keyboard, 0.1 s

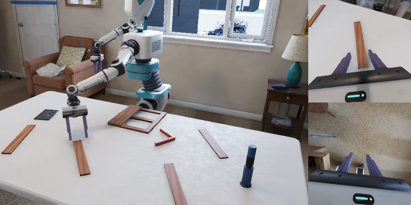R -479 698 2387, 0 100 0, 42 0 91, 53. L -370 712 1268, 25 72 -65, -94 0 -35, 70. Base. Camera 767, 1 37 93, 100 -3 0

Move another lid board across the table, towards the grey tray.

L> d2 f9 s10 i2 j1
